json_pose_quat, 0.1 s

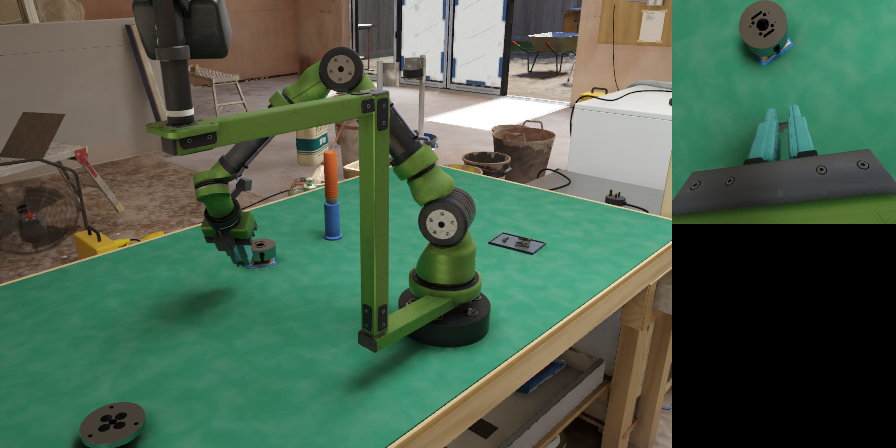R 382 189 80, 29 -41 -86, -81 -58 0, 15. Camera -605 806 596, 69 -62 -37, -67 -74 -3
{"arm": {"position": [0.382, 0.189, 0.080], "rotation": [0.120, 0.858, -0.442, 0.231], "gripper": 0.015}}

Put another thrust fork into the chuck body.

{"arm": {"position": [0.414, 0.157, 0.086], "rotation": [0.139, 0.859, -0.356, 0.341], "gripper": 0.000}}
